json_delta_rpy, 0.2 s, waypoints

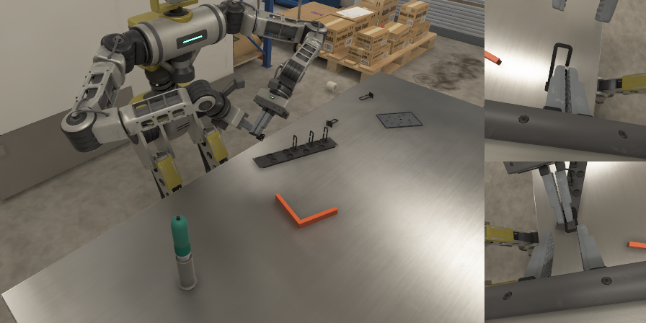R 384 -48 970, 0 71 -71, 100 0 0, 30. L 382 10 918, 0 -74 -68, -100 0 0, 3. Base. Camera 1062 -726 1590, -56 55 -62, 70 71 0

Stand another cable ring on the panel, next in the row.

{"right": {"grip": 0.24}, "left": {"grip": 0.00}, "base": {"forward": 0.0, "left": -0.1, "turn_left": 0.0}}
